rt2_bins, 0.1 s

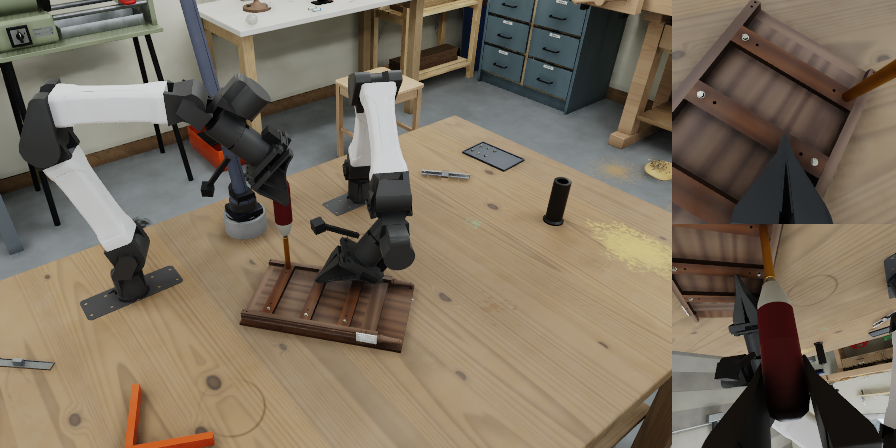R 218 -15 204, 35 62 -70, -88 48 -1, 35. L 302 9 42, -30 -52 -80, -87 49 0, 0. Camera 1027 -464 782, -67 47 -58, 59 81 -2

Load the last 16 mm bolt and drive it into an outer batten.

0 128 128 128 128 128 128 152 128 128 128 128 128 128 255
